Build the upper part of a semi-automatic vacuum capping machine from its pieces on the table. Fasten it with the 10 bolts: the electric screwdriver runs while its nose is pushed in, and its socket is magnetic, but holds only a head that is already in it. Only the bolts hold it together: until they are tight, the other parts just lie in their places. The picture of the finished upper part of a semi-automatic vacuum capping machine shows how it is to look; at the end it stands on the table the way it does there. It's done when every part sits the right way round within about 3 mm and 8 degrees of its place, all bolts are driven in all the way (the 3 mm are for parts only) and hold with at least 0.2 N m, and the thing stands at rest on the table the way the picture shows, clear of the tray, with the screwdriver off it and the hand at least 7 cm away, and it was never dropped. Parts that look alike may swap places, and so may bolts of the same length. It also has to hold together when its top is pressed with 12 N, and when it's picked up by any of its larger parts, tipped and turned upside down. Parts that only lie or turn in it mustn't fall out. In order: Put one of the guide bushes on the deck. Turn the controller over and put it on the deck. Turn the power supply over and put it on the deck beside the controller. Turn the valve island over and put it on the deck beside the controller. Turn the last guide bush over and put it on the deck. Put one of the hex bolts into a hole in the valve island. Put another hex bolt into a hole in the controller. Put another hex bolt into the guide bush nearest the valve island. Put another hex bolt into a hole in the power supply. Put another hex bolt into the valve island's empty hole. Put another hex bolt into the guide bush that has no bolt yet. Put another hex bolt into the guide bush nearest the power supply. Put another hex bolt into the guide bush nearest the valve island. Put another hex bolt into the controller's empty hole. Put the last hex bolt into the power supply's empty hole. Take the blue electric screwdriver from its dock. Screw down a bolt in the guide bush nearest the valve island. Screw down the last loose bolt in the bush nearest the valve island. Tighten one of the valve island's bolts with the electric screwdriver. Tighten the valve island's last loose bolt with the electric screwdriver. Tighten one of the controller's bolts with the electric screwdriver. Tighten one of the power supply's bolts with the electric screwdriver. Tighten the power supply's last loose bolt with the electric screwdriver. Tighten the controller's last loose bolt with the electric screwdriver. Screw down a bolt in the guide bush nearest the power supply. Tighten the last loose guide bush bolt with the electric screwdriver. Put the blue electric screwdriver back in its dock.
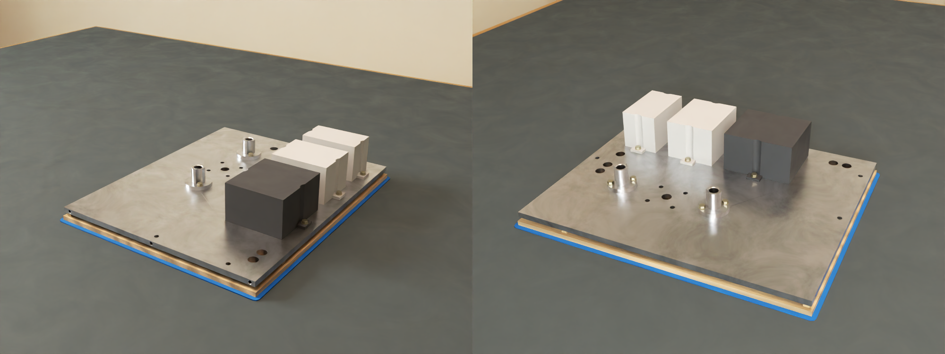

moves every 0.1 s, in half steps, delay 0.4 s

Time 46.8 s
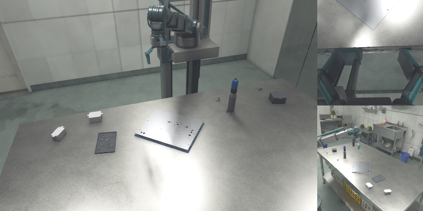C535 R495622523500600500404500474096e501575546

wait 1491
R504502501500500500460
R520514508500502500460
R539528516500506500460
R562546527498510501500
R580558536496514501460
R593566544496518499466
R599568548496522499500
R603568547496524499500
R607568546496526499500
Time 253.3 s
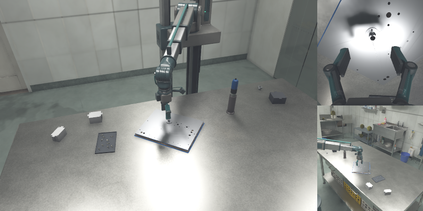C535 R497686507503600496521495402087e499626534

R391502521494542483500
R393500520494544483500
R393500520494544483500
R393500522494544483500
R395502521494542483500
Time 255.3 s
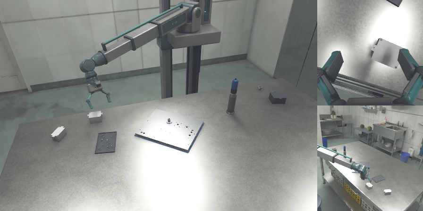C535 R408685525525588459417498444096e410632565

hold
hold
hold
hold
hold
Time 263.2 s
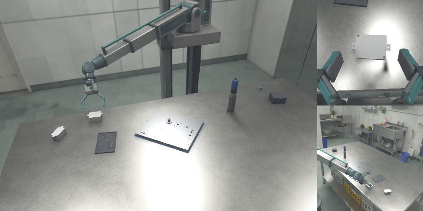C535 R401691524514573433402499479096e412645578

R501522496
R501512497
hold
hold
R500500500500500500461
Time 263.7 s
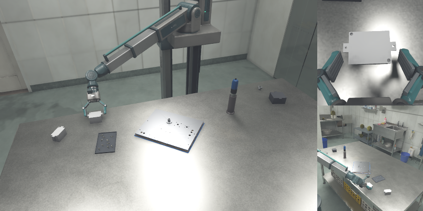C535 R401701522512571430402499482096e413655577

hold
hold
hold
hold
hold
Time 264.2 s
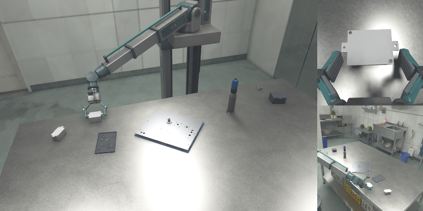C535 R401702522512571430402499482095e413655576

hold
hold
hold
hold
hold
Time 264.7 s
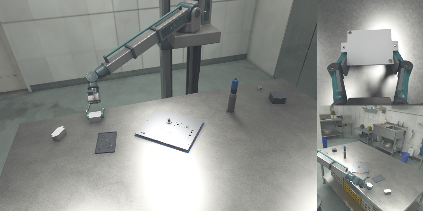C535 R401702522512571430402499482066e413655576

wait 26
R500484500501502497500
R500460500502504495500
R502448499506508485500
R502452499508514474500
R502466499511518464500
R500474500514522461500
R500480500518522460500
R500482500520524459500
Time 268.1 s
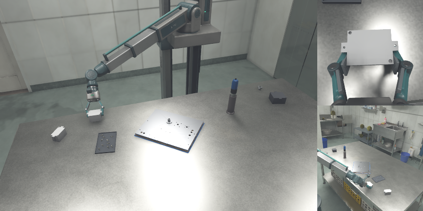C535 R401697522513571431401504485066e412649576

R500482500520524461500
R500482500520524461500
R502482499521522463500
R502484499523522462500
R502484499526522464500
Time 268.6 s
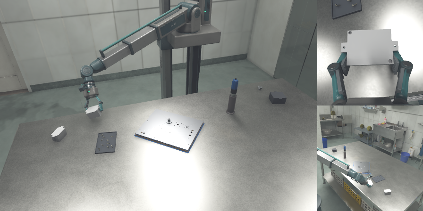C535 R401692521523574437405532503066e407644572

R502484499526524466500
R501482497526524466500
R501482496527524467500
R501484496529524467500
R500486494529524469500
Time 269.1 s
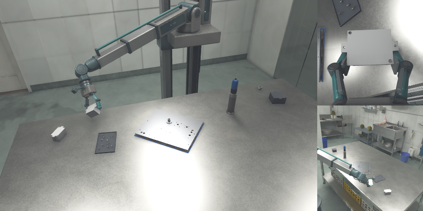C535 R401688521533576444419553525066e401640568

R500492494532522470500
R499498492532522470500
R499504492533522472500
R500508494533522472500
R501510496535522473500
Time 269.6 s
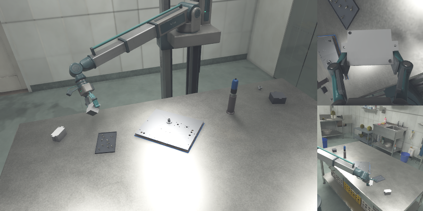C535 R401685520542578453440563550066e396637562

R499512496535522473500
R499514498536522475500
R500514500536522477500
R500514500539522478500
R502514499539522478500
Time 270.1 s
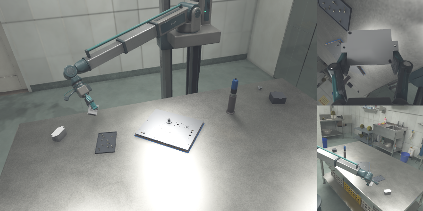C535 R401687519552578465462558572066e391639554

R500516500539522478500
R501516502540520480500
R501516502540520482500
R502516499543520483500
R502518499541520484500
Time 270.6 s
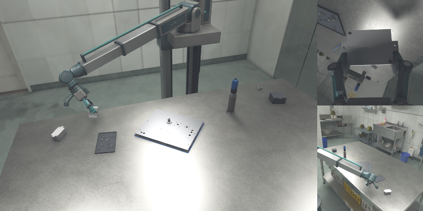C535 R401690519560577477484540590066e386643547

R499518498539518484500
R498522501532514489500
R499524498521510493500
R500522500
hold
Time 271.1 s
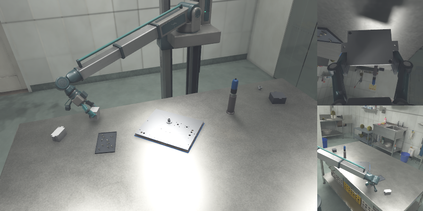C535 R401694519567573489502513599066e382648541

hold
hold
hold
hold
hold
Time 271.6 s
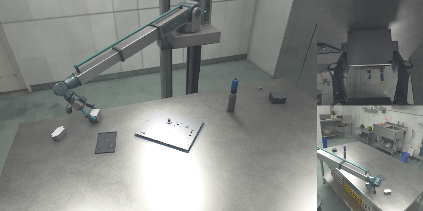C535 R401698519570571494508501600066e381652538

hold
hold
hold
hold
R500500500
R500502500
R500504500
R500504500
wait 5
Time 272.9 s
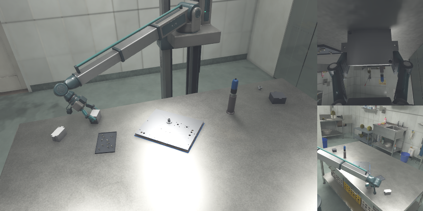C535 R401698519570571494508501600066e381653538

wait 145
R500502500500500500530
hold
hold
hold
hold
hold
R498494501
R490472501
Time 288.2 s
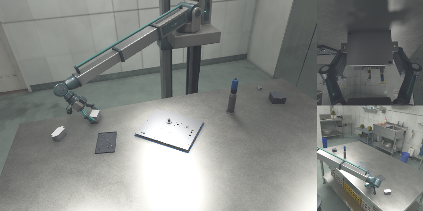C535 R401699519570571494508501600095e380653538

R481452500501500502500
R477442501504502511500
R481448500510504522500
R490460501514506533500
R500474500514508540500
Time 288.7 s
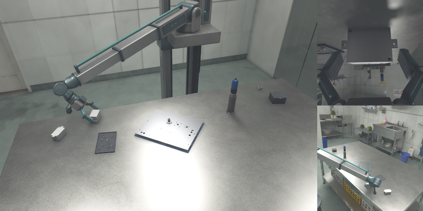C535 R400695519570571494508501600096e379650538

R504482501512506542500
R508488499513506544490
R508490499513504544500
R512490498512504547500
R511492501512504547500
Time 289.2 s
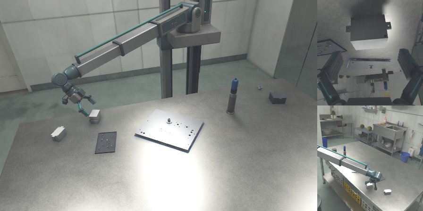C535 R398687519553585498512495599096e387635537

R511494502510502547500
R511496501507502546500
R511496501507500546500
R511494501506498547500
R511494501506498547500
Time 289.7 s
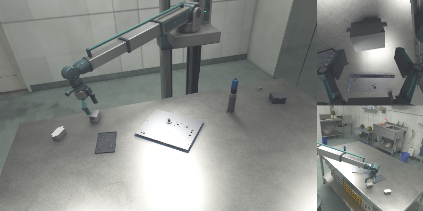C535 R400685519523597504517491598086e405627534

R511492501504496547500
R513492500503494546500
R514492497501492546500
R514494497501490546500
R516496497499488547500
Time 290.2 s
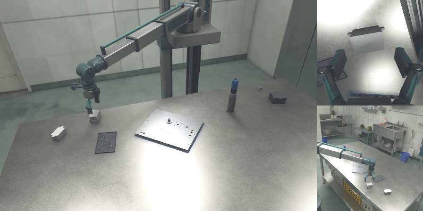C535 R403684519490599509519493598086e424625534

R516500499500488544500
R512506498500486542500
R506512498500488536500
R499522498500490525500
R496528499
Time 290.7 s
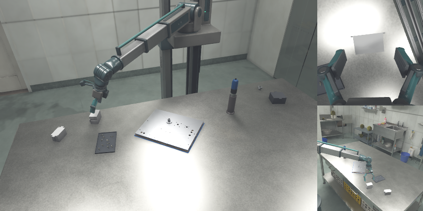C535 R406683518458591507514498599086e444629535

R496522499
hold
hold
hold
hold
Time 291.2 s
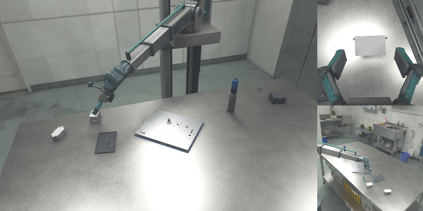C535 R406687518443582504508500600086e452636537

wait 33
R498504501501500502500
R494514500502502512500
R489532499502502518500
R483552500501500516500
R479562501
R482556502499500504500
R487542500
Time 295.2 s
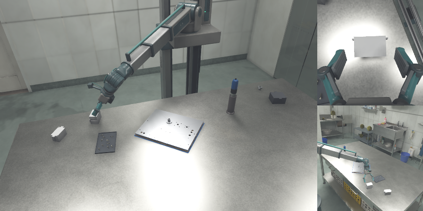C535 R406689518441580505508500600086e453640536

R494526500
R496514501
hold
hold
R500500500500500500471
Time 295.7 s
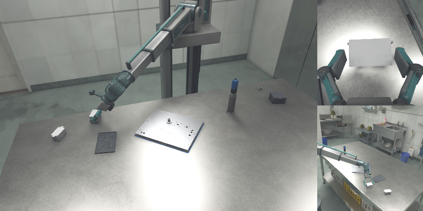C535 R402699518436577505508500600086e451650536

hold
hold
hold
hold
hold
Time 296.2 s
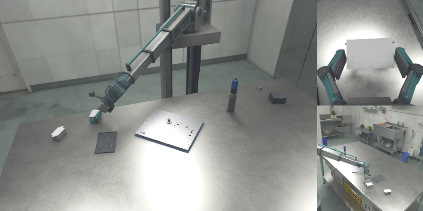C535 R402700519436576505508500600078e451651536

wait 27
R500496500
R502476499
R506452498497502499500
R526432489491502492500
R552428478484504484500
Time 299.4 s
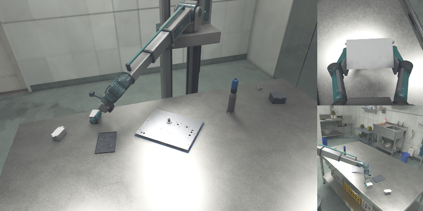C535 R402700519436576505509500600065e451651536

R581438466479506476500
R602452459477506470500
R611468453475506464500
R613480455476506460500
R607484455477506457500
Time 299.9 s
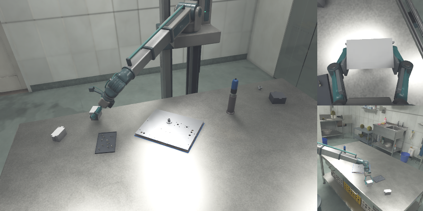C535 R407690516440580502510505599067e455638536

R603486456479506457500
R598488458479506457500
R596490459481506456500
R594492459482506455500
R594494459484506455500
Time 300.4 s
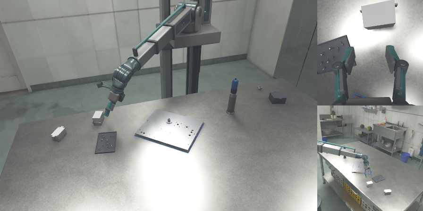C535 R429684507462592490518518597057e463628535

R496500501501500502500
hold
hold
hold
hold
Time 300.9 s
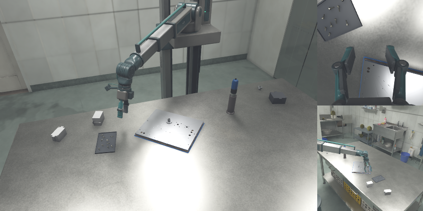C535 R448682499490597479528523593057e466624533

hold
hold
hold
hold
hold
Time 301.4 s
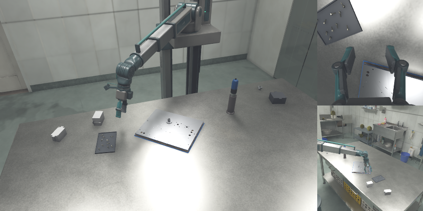C535 R442682502481596482525523594057e465625534

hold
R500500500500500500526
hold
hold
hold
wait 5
